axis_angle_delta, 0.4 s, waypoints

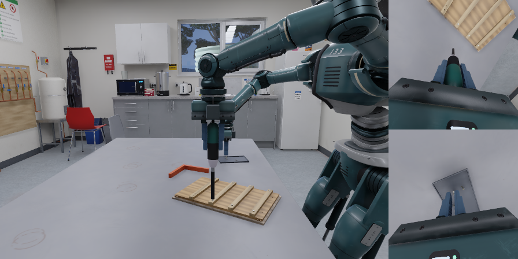R 455 -300 43, 0 0 -100, -2 -100 0, 8. L 525 285 232, 0 0 -100, -100 1 0, 30. Base. Camera 529 948 404, 7 -98 -19, -100 -7 -1

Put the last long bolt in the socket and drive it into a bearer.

right position: -1.4 0.0 1.0; rotation: -0.48 0.82 -0.32 0.1; gripper: 0.9
left position: 0.0 0.0 0.1; gripper: 0.0
base: 0.0 0.0 0.0
